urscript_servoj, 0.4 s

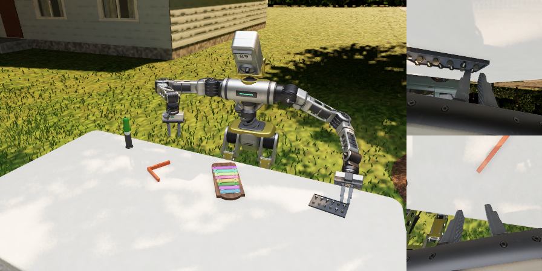R joints 87 80 -82 122 -88 94 25, 349 -330 153, 0 0 -100, 31 -95 0, 40. L joints -17 65 9 86 -91 27 -33, 479 534 31, 82 -7 -57, 14 99 8, 15. Torso joints 345. Base. Camera 1642 364 835, -84 -34 -43, -37 93 -2
servoj([1.5212, 1.3885, -1.4299, 2.1346, -1.5313, 1.6479, 0.4374]) # right
rq_move(162) # right
servoj([-0.2996, 1.1308, 0.1529, 1.4988, -1.5873, 0.4633, -0.5813]) # left
rq_move(220) # left
set_torso([0.345])
set_base([0.000, 0.000, 0.0000])

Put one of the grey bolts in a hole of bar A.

servoj([-0.2779, 1.1114, 0.1334, 1.4769, -1.5775, 0.4615, -0.6152]) # left
